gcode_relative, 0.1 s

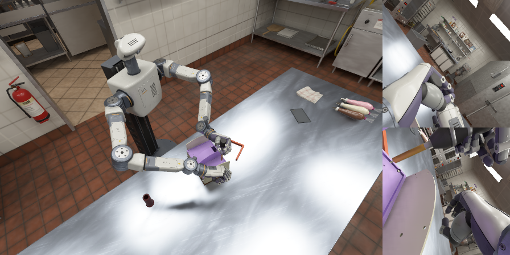R 769 -241 143, 64 -11 -76, 61 68 42, 3, tips 18 34 106, 18 60 108, 7 43 74, -10 40 66, -21 39 59. L 720 -158 276, 50 -87 2, -87 -50 -4, 0, tips 19 -29 123, 22 -41 122, 6 -41 122, -10 -39 74, -22 -37 72. Base. Camera 872 -674 1075, -37 55 -75, 87 49 -7

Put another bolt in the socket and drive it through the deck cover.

T2 G91 G1 X-0.2 Y0.1 Z-2.2
